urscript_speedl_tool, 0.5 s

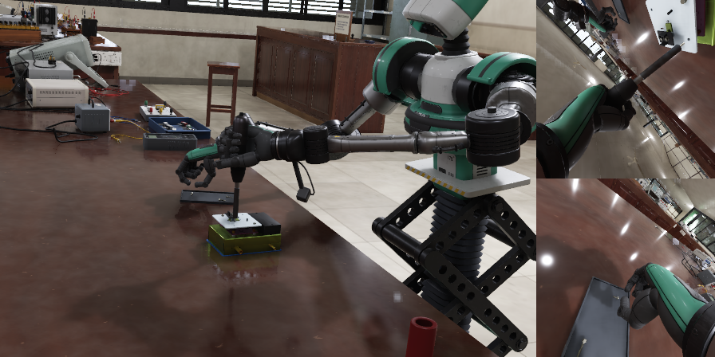R -167 518 1777, -17 99 -3, -98 -16 12, 2, tips 18 34 107, 18 59 108, 6 43 74, -10 40 66, -21 39 59. L -94 325 1353, -95 11 -28, 26 -14 -95, 0, tips 35 -64 103, 20 -40 66, 5 -38 66, -10 -34 61, -22 -33 59. Base. Camera 540, 2 26 97, 100 -8 0

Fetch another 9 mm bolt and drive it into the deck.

speedl(in_tool([0.000, 0.000, 0.000, 0.00, 0.00, 0.00]), a=5) # right
rq_move(250) # right
set_thumb([0.000, 0.000, 0.000]) # right
set_index([0.000, 0.000, 0.000]) # right
set_middle([0.000, 0.000, 0.000]) # right
set_ring([0.000, 0.000, 0.000]) # right
set_little([0.000, 0.000, 0.000]) # right
speedl(in_tool([0.016, -0.003, 0.002, 0.00, 0.00, 0.00]), a=5) # left
rq_move(255) # left
set_thumb([0.000, 0.000, 0.000]) # left
set_index([0.000, 0.000, 0.000]) # left
set_middle([0.000, 0.000, 0.000]) # left
set_ring([0.000, 0.000, 0.000]) # left
set_little([0.000, 0.000, 0.000]) # left
set_base([0.000, 0.000, 0.000])
